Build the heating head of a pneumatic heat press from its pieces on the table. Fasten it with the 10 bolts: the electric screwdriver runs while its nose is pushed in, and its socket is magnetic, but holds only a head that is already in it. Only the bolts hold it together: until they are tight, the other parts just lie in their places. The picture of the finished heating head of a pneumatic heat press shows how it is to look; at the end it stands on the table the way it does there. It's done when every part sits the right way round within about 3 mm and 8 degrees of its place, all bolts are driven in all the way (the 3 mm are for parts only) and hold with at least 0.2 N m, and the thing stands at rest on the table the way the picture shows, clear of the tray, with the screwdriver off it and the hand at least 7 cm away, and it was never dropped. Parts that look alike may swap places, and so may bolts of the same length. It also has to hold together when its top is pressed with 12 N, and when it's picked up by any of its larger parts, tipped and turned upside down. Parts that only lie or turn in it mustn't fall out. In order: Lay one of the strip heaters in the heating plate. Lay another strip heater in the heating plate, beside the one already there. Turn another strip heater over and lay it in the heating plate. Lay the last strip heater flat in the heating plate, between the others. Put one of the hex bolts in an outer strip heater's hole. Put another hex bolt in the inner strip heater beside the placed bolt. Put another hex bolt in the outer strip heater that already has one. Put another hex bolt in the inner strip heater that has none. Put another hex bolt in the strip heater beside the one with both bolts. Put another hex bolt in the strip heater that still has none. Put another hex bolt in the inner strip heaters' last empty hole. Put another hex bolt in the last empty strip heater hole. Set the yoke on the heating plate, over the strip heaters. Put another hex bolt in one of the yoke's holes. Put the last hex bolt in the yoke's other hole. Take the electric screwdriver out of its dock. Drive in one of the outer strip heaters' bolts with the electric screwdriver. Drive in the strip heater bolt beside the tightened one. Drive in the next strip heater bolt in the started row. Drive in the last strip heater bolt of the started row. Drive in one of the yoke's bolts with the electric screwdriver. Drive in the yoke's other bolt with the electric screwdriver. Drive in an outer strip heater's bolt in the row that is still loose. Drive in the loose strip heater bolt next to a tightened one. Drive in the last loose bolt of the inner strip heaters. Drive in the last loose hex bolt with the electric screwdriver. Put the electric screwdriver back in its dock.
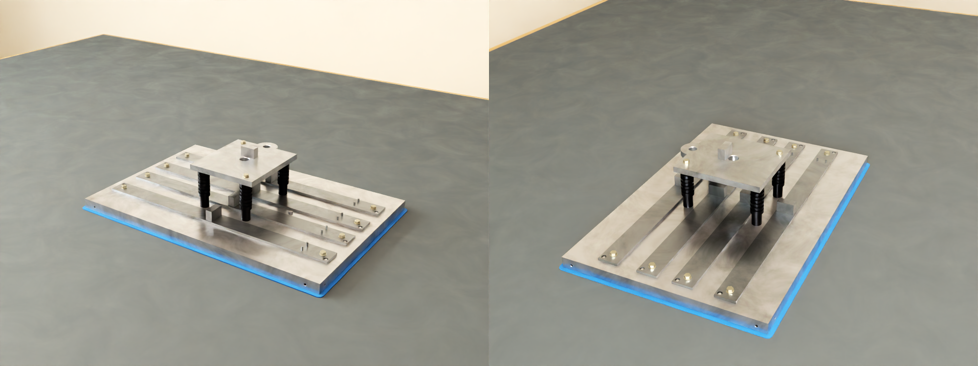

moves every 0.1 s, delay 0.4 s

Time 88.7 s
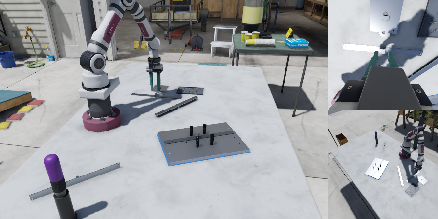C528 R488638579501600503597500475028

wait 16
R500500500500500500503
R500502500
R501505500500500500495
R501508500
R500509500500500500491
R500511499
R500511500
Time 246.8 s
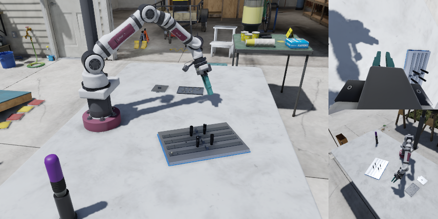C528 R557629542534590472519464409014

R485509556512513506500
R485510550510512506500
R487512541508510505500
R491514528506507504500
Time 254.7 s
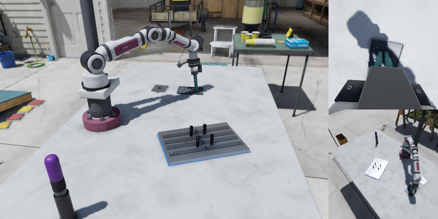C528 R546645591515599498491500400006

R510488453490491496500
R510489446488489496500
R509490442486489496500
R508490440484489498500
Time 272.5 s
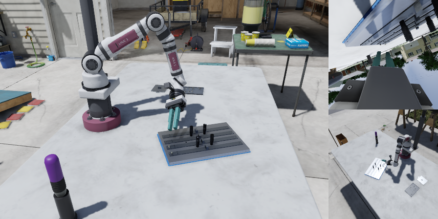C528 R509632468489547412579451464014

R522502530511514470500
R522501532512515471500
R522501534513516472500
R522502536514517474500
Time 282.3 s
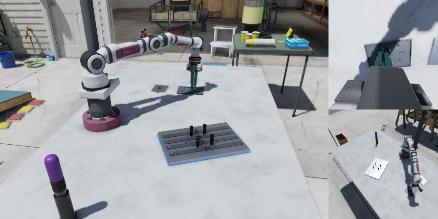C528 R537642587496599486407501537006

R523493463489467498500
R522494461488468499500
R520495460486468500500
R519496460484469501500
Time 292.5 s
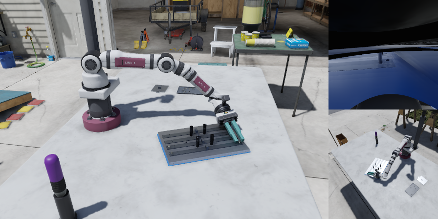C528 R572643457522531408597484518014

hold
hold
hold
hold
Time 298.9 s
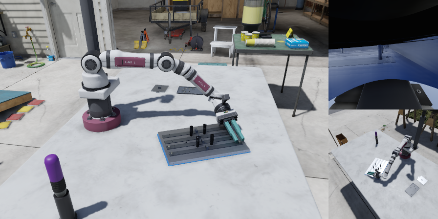C528 R571642458522532408597483518014

R507495539519507473500
R507496541520509473500
R505497541520510474500
R503497541521511475500
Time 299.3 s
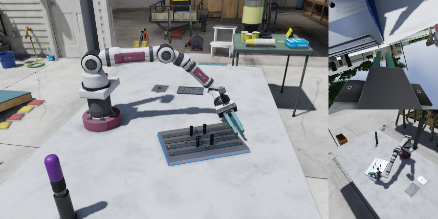C528 R574637466526538411591461511014

R501496542521513476500
R500495543522514477500
R499496542522515478500
R498497542523516480500
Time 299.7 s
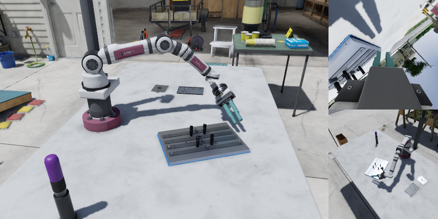C528 R576634481533549419573432489014

R497498542523518481500
R496498543523519482500
R495500544523520483500
R493500543522521485500
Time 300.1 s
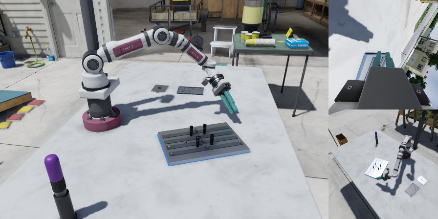C528 R576630500538561430537421451014

R491501542522523486500
R490501541522524487500
R489501541522524489500
R487502541521525491500
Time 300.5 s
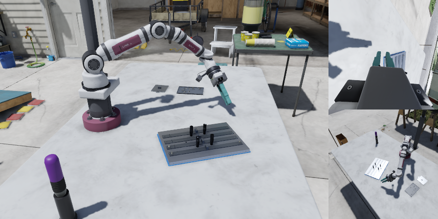C528 R573629517539572442500437422014

R485502542521527492500
R484503542520528493500
R482503541519529495500
R480504540517530496500
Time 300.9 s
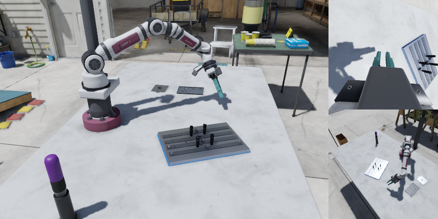C528 R568629533535581453462467414014

R478504540516530498500
R477505539515531499500
R477505538514532500500
R476505538512532501500
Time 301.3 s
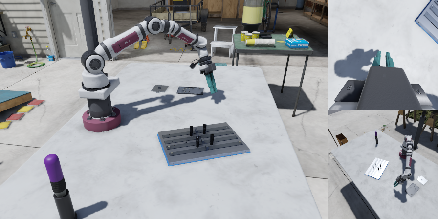C528 R561630547529588463432492427014

R474505536511532503500
R473506535509533504500
R473507533507532504500
R476509529505528504500
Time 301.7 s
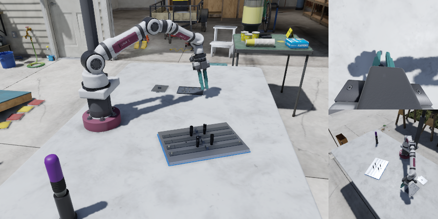C528 R549633565516595474405508470014

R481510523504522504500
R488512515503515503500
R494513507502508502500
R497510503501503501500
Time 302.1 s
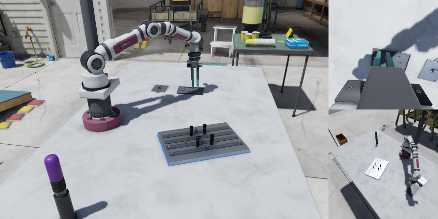C528 R537635580502598482402505517014

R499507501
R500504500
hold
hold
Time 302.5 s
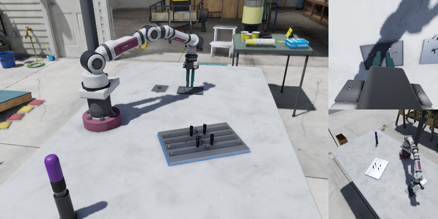C528 R531640588494599486408500540014

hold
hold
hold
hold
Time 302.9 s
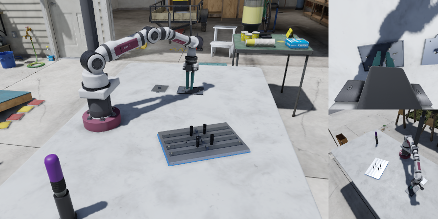C528 R531642588493599487409499541014

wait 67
R500498500500501500500
R499495500500504500500
R497492499500508500500
R495489499500513500500
R494489499500518500500
R493494499500524500500
R493500498500526500500
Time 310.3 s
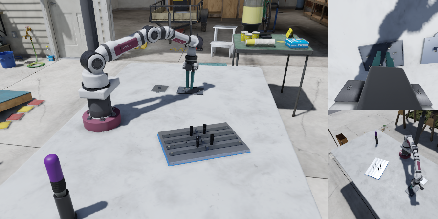C528 R531640588493599487410499544014

R493507498500523501500
R495511499500518501500
R496512499499513500500
R497509499500508500500
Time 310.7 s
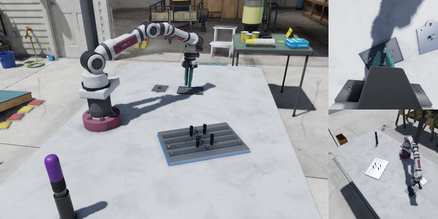C528 R528637588490599490427499568014

R498504500500503500500
hold
hold
hold
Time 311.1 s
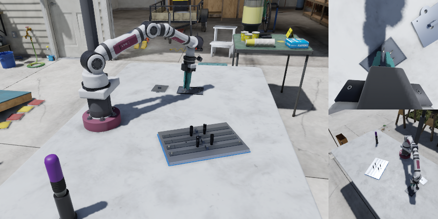C528 R526641588487599492444500583014

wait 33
R500500500500500500503
R500503500
R500506500
R500507500500500500495
R500506500
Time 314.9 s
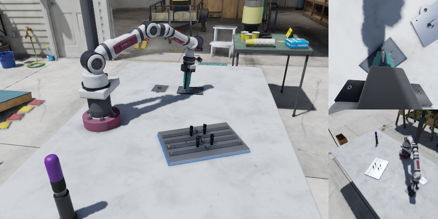C528 R526642588487599492446500584014

R500504500
R500503500
R500503500
hold
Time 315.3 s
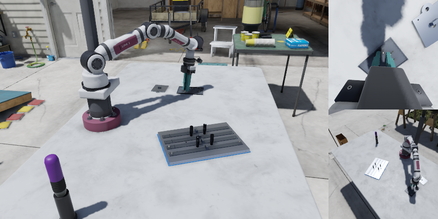C528 R526643588487599492446500584017

R501501500
R501501500500500500488
R500502500
hold
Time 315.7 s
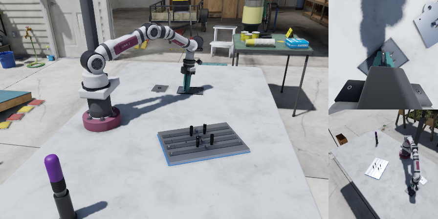C528 R526645588487599492446500584012

hold
hold
hold
hold
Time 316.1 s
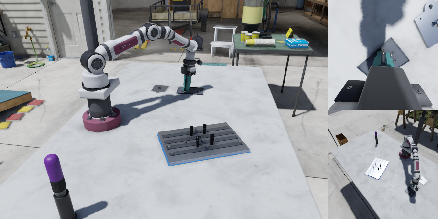C528 R526645588487599492446500584012

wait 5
R500500500
R500496499
R501491495500497500500
R503487489499492499500
R506485480498486498500
R510484469496479498500
R513486461494473498500
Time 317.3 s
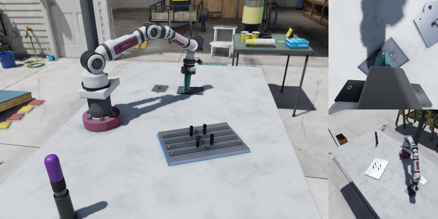C528 R526644588487599492446500584006

R513490456493469499500
R512493454491467500500
R509493452490467501500
R507493452489468503500
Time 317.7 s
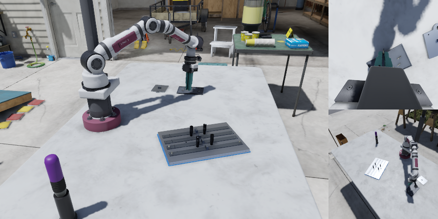C528 R529638577493599487427504569006

R504493453488468505500
R503494453487468507500
R502494454486469509500
R501495454486470511500
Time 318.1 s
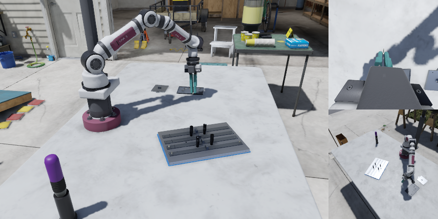C528 R534635557502597474404509528006

R499496455486471512500
R496497456486472514500
R494496457486472516500
R492496458486473518500
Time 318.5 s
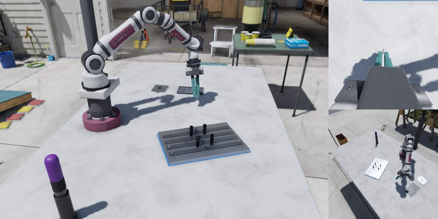C528 R536632540507592462401502487006

R490496460486475519500
R489497461486476520500
R488497463487477522500
R487498464488478524500
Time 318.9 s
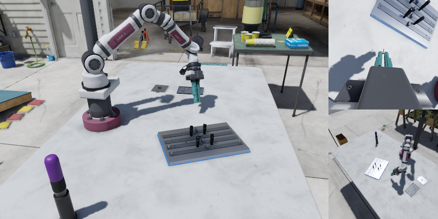C528 R537630521509585449416478450006

R486499465488479525500
R485499466488480526500
R484499466489481528500
R483499466491483529500
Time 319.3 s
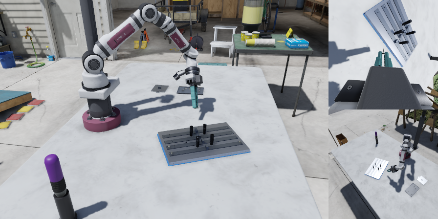C528 R533629504506576435454444431006

R481498468492485529500
R480498470492486530500
R480499472493486531500
R480500473495487532500
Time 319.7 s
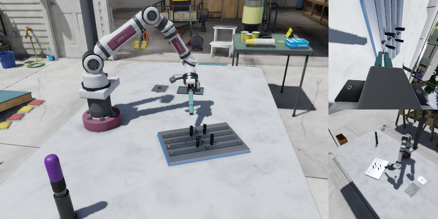C528 R528629490499566425500425434006

R478502474496489533500
R478502475497491533500
R478502477498492533500
R478502479499492533500
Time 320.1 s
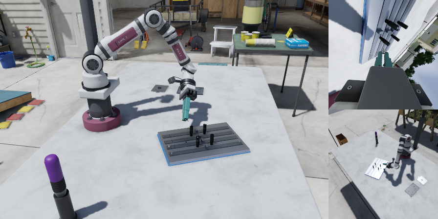C528 R522629480490557418540427445006

R478504481500493533500
R480506483501495530500
R483508487501497525500
R487509491501498518500
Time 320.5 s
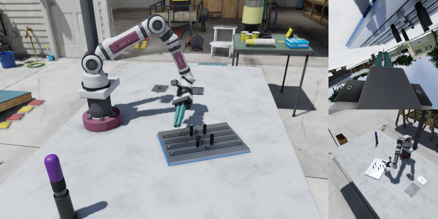C528 R513632470478546414576453456006

R493510495501499511500
R497509498501500505500
R499507500
R500504500
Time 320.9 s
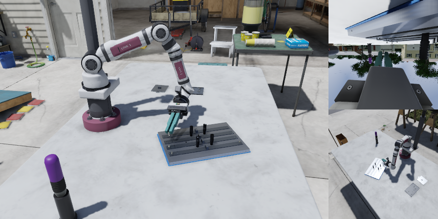C528 R504635463467534412592490462006

hold
hold
hold
hold
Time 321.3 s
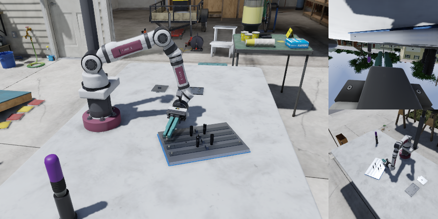C528 R502639461464531412593501463006

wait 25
R500501500
R500503500
R499505499499500500500
R499505499
R500504500
hold
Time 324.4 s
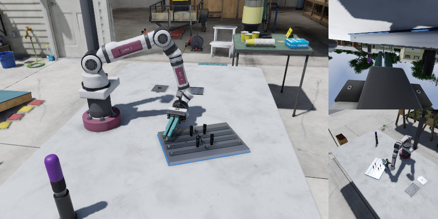C528 R502640461465531412593500463006

R500502500
hold
R500501500
hold
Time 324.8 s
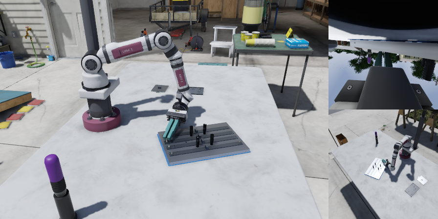C528 R502642461465530412593500463006

R500501501
R500501500
hold
R500500499
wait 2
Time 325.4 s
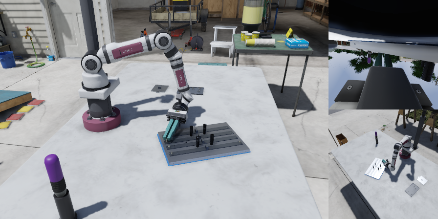C528 R502642461465530411593500463006

R500501500
hold
hold
hold
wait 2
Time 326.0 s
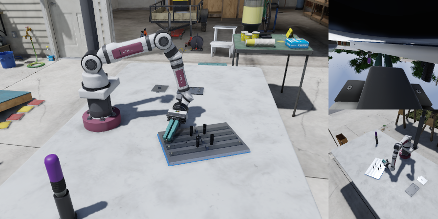C528 R502642461465531412593500463006

hold
hold
R500501500
hold
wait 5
